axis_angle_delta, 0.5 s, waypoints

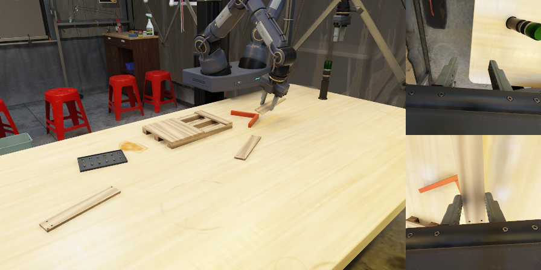R 494 -229 83, -32 5 -95, 94 18 -30, 38. L 400 452 301, -1 0 -100, 0 -100 0, 52. Base. Camera 1283 -1217 477, -71 58 -40, 63 78 0

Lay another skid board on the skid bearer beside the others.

right position: -7.1 -10.5 -0.1; rotation: -0.30 0.01 -0.95 33.7; gripper: 3.2
left position: 0.0 0.0 0.0
base: 0.0 0.0 0.0
